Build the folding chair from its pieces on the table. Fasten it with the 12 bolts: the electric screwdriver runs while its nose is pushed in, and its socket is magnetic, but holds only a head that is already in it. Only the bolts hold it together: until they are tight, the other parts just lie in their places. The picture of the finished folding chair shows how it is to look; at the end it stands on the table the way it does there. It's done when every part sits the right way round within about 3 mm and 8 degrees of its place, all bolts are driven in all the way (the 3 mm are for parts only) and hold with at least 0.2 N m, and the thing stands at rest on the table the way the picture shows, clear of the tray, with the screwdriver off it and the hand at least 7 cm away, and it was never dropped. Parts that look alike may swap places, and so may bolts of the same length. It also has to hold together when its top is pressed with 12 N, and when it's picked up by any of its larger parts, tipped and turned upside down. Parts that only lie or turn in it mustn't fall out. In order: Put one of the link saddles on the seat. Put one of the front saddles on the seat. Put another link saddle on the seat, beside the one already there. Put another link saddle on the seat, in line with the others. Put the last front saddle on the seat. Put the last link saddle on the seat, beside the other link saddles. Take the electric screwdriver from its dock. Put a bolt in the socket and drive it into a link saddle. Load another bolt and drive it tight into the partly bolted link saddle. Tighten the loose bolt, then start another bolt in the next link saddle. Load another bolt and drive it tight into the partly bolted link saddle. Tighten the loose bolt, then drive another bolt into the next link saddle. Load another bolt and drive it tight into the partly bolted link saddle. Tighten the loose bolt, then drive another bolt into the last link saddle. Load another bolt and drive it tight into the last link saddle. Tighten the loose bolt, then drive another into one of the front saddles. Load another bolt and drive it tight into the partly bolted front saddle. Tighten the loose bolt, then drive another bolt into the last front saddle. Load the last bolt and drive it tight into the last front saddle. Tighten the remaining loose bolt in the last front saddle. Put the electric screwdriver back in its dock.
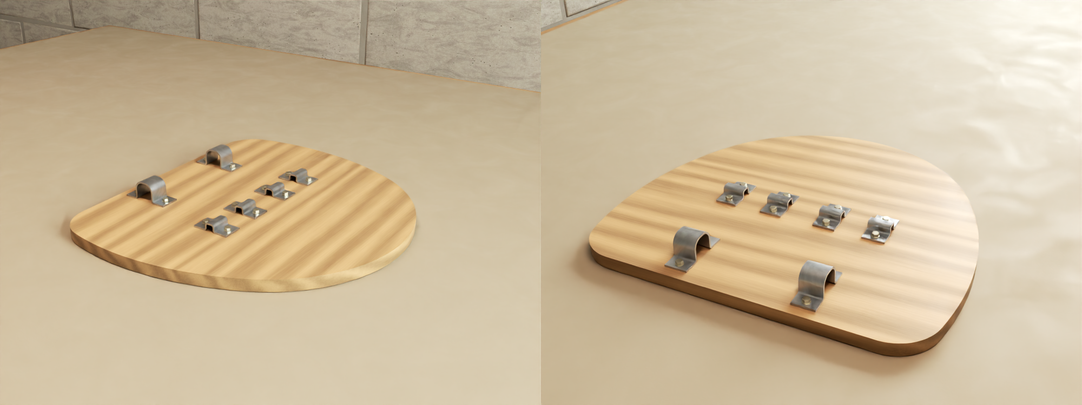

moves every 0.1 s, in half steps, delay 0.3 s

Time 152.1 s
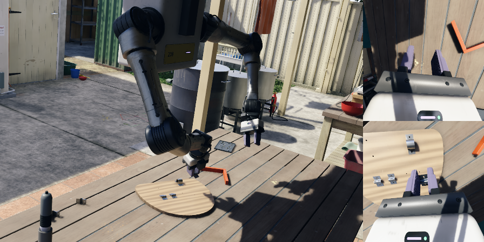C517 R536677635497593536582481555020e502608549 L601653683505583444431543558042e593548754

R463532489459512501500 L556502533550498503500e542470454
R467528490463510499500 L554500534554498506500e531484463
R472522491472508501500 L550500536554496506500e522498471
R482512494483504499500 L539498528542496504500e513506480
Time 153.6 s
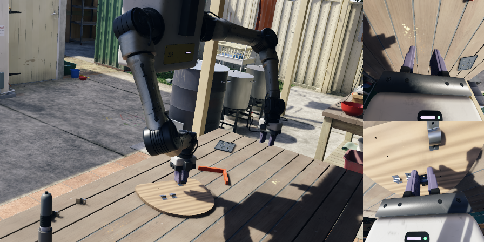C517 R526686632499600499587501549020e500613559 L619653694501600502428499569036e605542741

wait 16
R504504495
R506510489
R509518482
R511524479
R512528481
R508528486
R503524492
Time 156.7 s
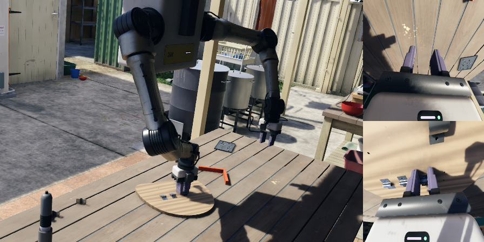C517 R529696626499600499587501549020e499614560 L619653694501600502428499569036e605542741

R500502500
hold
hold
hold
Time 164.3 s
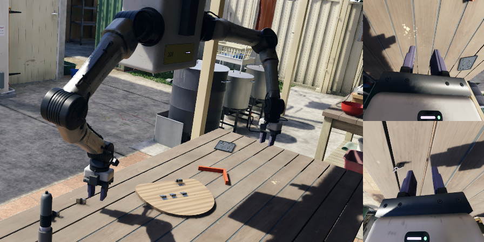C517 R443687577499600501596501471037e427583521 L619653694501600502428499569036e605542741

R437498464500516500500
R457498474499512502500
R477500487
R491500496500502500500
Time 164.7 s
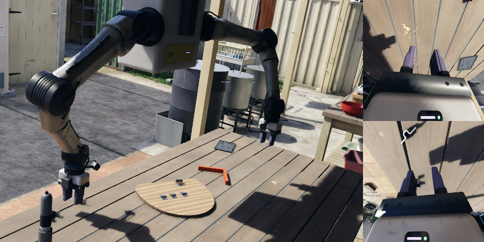C517 R425687567499600501589501455037e419574520 L619653694501600502428499569036e605542741

hold
hold
hold
hold
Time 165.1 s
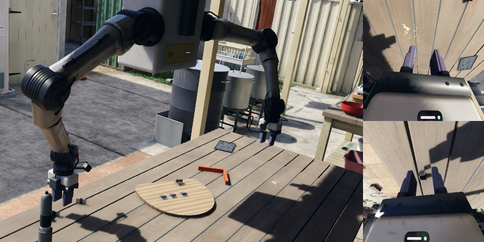C517 R420687564499600501587501452037e418573520 L619653694501600502428499569036e605542741

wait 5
R500502500500500500484
R500510500
R500518500
R500530500
R500538500
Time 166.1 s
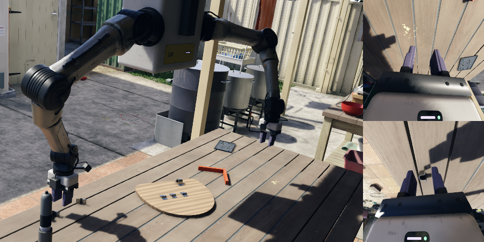C517 R420688564499600501588501452037e418573520 L619653694501600502428499569036e605542741

R500536500
R500532500
R500524500
R502514501
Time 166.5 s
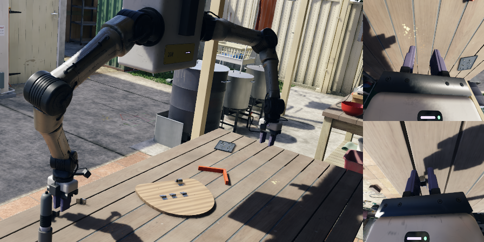C517 R420695564499600501588501452021e419579523 L619653694501600502428499569036e605542741

R500506500
hold
R500500500
R500500500500500500480
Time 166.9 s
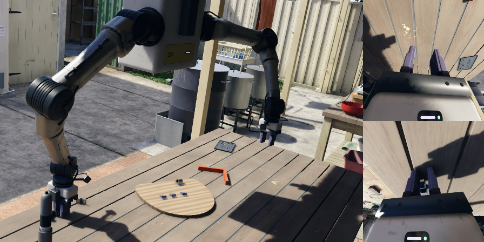C517 R420698564499600501588501452021e420581524 L619653694501600502428499569036e605542741

hold
R500500500
hold
hold
hold
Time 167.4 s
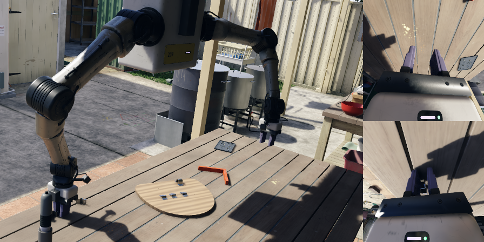C517 R420698564499600501588501452010e420581524 L619653694501600502428499569036e605542741

hold
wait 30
R500496500 L498498496500498500500e496506505
R500490500 L493498487500494500500
R500482500 L483496469500490500500e495518504
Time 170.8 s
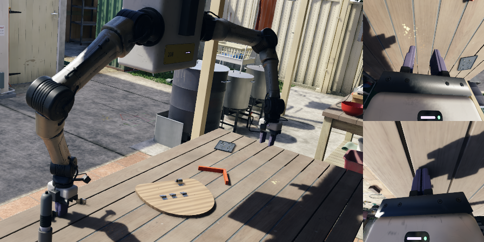C517 R420698564499600501588501452002e420581524 L619653694501600502428499569036e605542741

R500476500 L476494449498484499500e496526499
R507472498501504498500 L465492433498476499500e499532492
R521464499506508495500 L458490417498472499500
R544458498510516490500 L452486408497468498500
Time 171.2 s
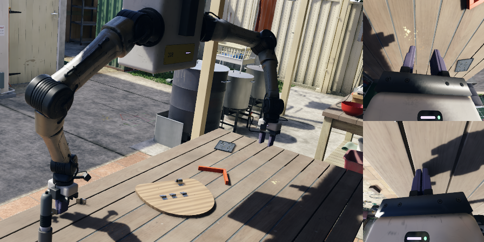C517 R420695564499600501588501452002e419579523 L616653688501600502423500563036e604546742

R571458499515524487500 L450484404497468498500
R592464502523532483500 L451484407496466499500
R606470503527536481500 L454486409497466500500
R611474507527538481500e514488485 L454488409497468500500
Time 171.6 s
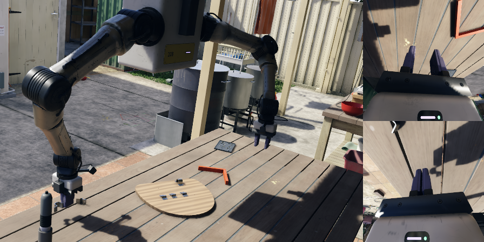C517 R429687564506600508582500442002e419572519 L606650669502600501410502544036e607552734

R614472506531538483500 L451488407497468500500
R615472505533536483500 L451488407496468499500e517534422
R610472504534534486500 L451486407496466499500
R609472505535534487500 L452484408496466499500
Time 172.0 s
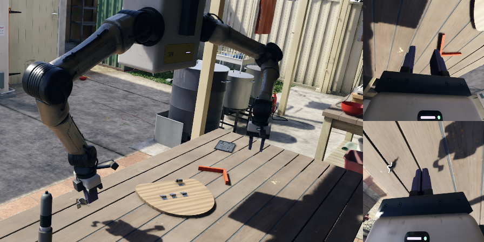C517 R452681566523594524563504422002e421568516 L596647649502600499402502521036e611559721

R612470502537532488500 L454484409497468500500
R611470499539532489500 L454486409497468500500
R613468501540530490500 L453486406497468500500e496530409
R612468505542528492500 L453486406496468499500
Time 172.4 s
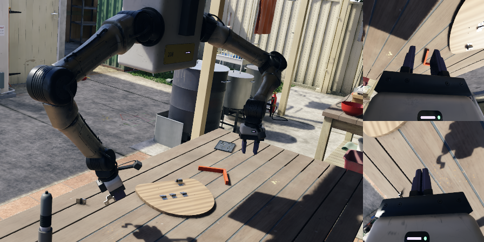C517 R475675567540583539543521412002e425570514 L586644629503600498400503497036e613567704

R612470502542528492500 L453486406496468499500
R612472502542526494500 L449488408496466502500
R609470503545524497500 L446488409496466502500e474526409
R610466501545522497500 L452484408494468501500e476510403
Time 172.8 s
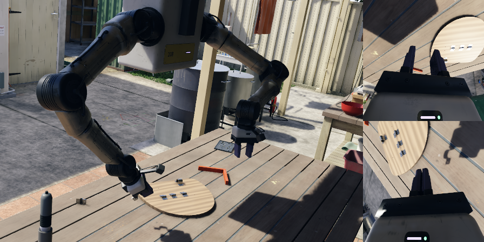C517 R499669568555566552526545415002e433574513 L577641609504600496404503473036e611574685

R608466500545520497500 L456482406494468501500
R607466499547516498500e558530504 L458484413494470501500
R607466499550514498500 L460486421497472500500
R607468501548514499500 L466490436497478500500
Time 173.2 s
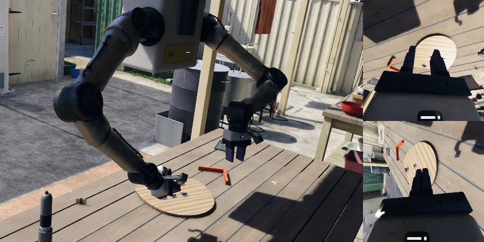C517 R523662569566545560514571431002e446579512 L567638589504600494413500450036e605578665

R609466503548512499500 L476492456497484500500
R606466503550508500500 L487496475497490500500
R600468501547506501500 L496498489
R586472500540506500500
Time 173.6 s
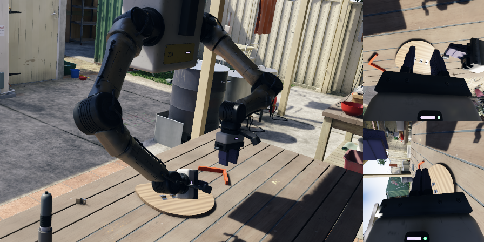C517 R546654570572522566509591460002e460586514 L560635576505600492423499436036e597581652

R562480502530504500500
R537488501517502501500
R516496499507500500500
hold
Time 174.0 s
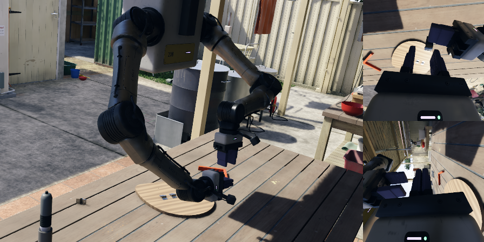C517 R564648570574502567508599489002e474591518 L559635574505600492424498435036e597581651

hold
hold
hold
hold
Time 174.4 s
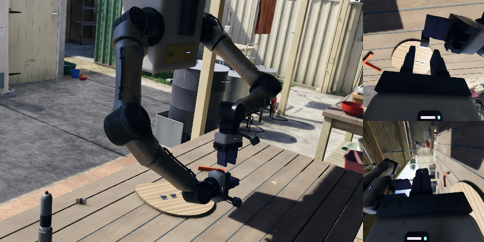C517 R566647570574500567508599492002e475591518 L559635574505600492424498435036e597581651

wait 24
L500502500
L500508500
L500516497
L500522497
L500526497499500502500
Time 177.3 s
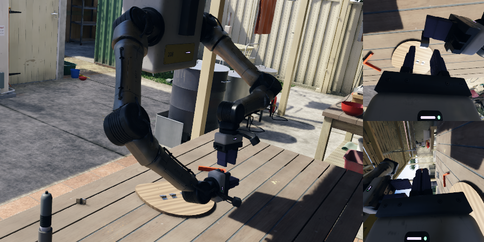C517 R566647570574500567508599492002e475591518 L559636574505600492424498435036e597581651

L501528498
L502528497
L501524496
L500518497
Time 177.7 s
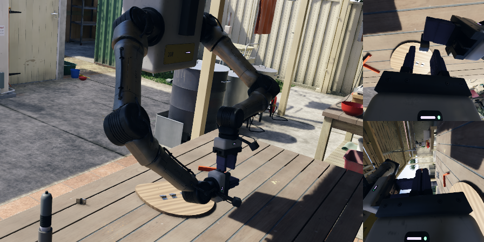C517 R566647570574500567508599492002e475591518 L559641574504600491424498435036e595583651

L501516498
L503514500
L501508498
L498504499
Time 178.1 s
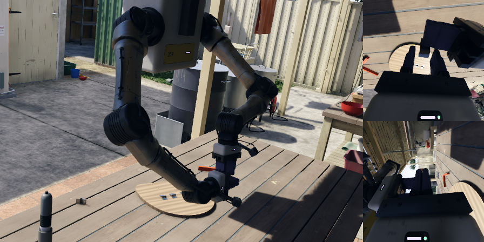C517 R566647570574500567508599492002e475591518 L560645573504600491424498435036e593585651

L500502500
hold
L500500500500500500464
hold
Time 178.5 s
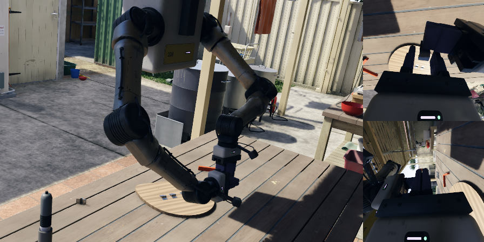C517 R566647570574500567508599492002e475591518 L560647573504600491424498435036e593586651

hold
hold
hold
hold
hold
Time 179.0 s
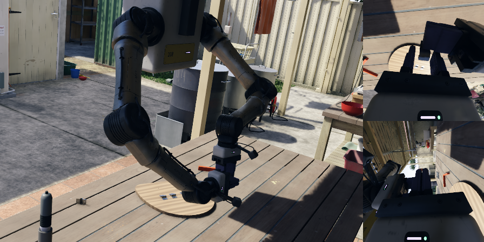C517 R566647570574500567508599492002e475591518 L560647573504600491424498435029e593586651

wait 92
R500500500500500500514
hold
hold
hold
hold
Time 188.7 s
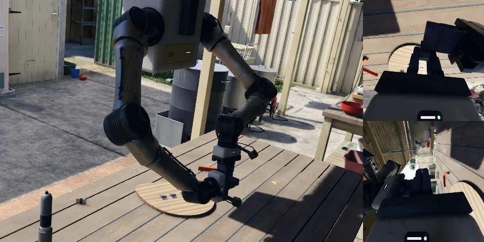C517 R566647570574500567508599492002e475591518 L560647573504600491424498435020e593586651

hold
R497500498 L500496500
R490500490 L499486502
R475500476 L495478506
R461500462 L490476513
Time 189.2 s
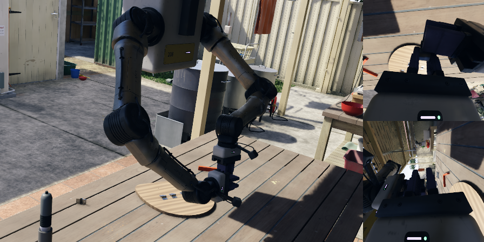C517 R566647570574500567508599492016e475591518 L560647573504600491424497435020e593586651

R444508455496502502520 L479482527503500500500e510492507
R429516458489500504500 L466490542503502500500
R422516483481498508500 L451514554504506501500
R414524504471498511500 L443536562503506502500
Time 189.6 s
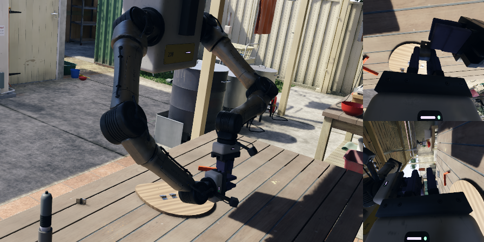C517 R561647565574500567508599492016e469588515 L558643575504600491424497435020e595584652

R403532519465498513500 L436546567503506502500
R398538525461496515500 L434550570504506501500
R398540528459494517500 L434550570504508501500
R398542531459492517500 L435548569503508502500
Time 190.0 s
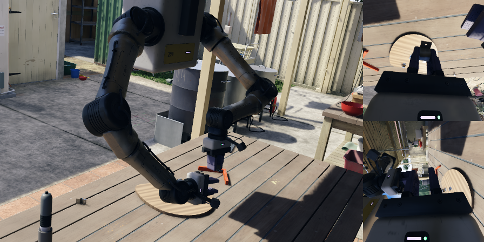C517 R543652563573515566502597476034e456582511 L547647586503600493422498438020e593590657

R397542532459490517500 L435546571503506502500e476534525
R397540532458488518500 L434546573503506502500
R396538531460488520500 L432546572503508502500
R396536531463486519500 L434548570504508501500
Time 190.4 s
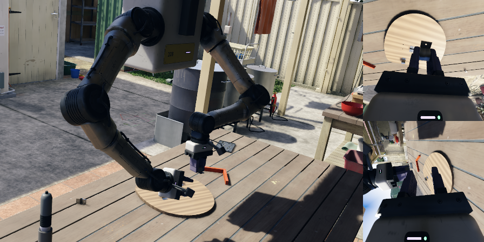C517 R521661568567543560492585448037e443578512 L533657601502600496419499442020e588598663

R394536530463486519500 L435550569504506501500
R398532525461486521500 L436550567503506502500e463532525
R397532527463484522500 L437548570503508502500
R398534528465482523500 L435546569503508502500
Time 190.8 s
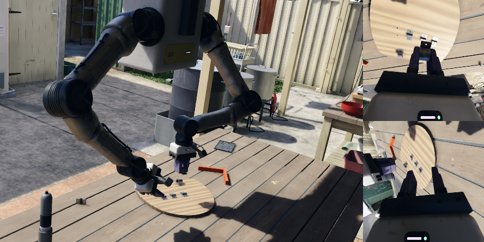C517 R498669575554568550488565425037e430577515 L519668617500600499416500446020e580606669

R397536529465482523500 L439544564503506502500
R394534527466482524500 L446540557502506501500e464524520
R393532524468482526500 L459530547502504501500
R396532521468480526500 L471520531
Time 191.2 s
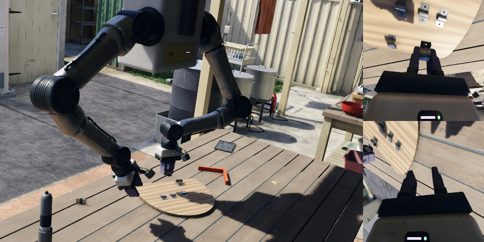C517 R476676580536587534490540409037e423578520 L505678631499600501413499451020e572613675

R397530522471480525500 L484512518502502501500
R406526521473482525500
R422520516479486521500
R446516511486490515500
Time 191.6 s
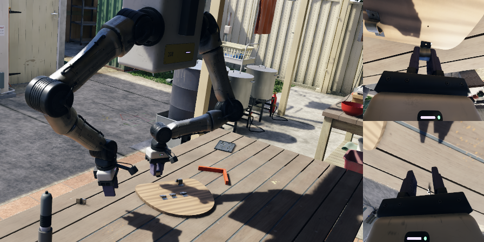C517 R453683584516598515498515401037e418582527 L497684640498600502412499453020e567616678

R468510506493494510500
R488504503 L500500500
hold
hold
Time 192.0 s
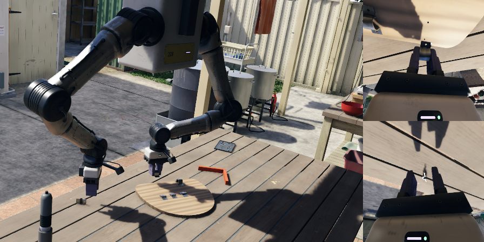C517 R438686588502600503507502400037e416586531 L497684640498600502411499453020e567616678

hold
hold
hold
hold
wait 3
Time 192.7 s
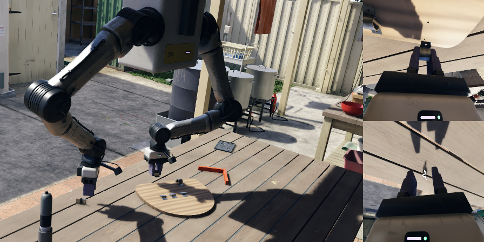C517 R438687588500600502507502400037e416586531 L497684640498600502412499453020e567616678

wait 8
L501500498
L503504492498500499500
L507512485
L511520479
L514526478
L511528483498500499500
L506526489
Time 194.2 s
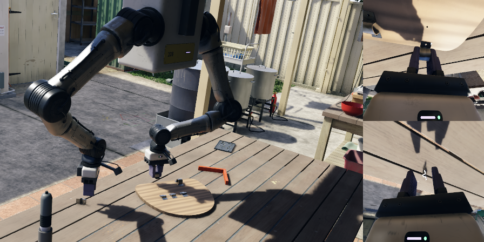C517 R438687588500600502507502400037e416586531 L498687638498600502411499454020e566616676

L501524496
L501518498
L500510500
L500506500
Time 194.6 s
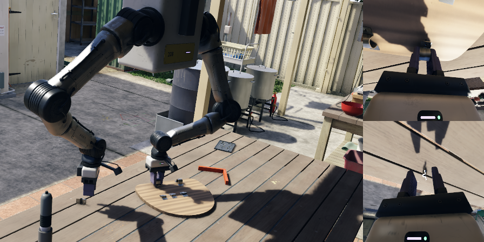C517 R438687588500600502507502400037e416586531 L500692635499600501411500454020e565616675

L498504499
hold
L500502500
Le502498494
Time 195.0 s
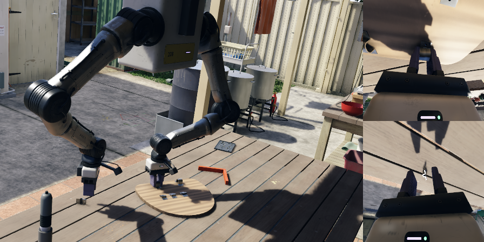C517 R438687588500600502507502400037e416586531 L500694635499600501411499454020e564617675

L502502501
hold
hold
hold
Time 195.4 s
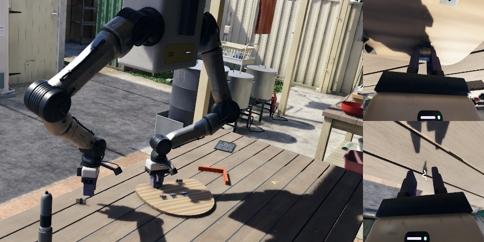C517 R438687588501600502507502400037e416586531 L500694635499600501411499454020e564616675

hold
hold
L500502500500500500514
L500502500500500500508
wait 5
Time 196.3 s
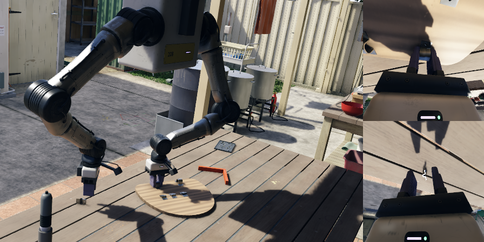C517 R438687588500600502507502400037e416586531 L500695635499600501411499454028e564616675

hold
hold
hold
hold
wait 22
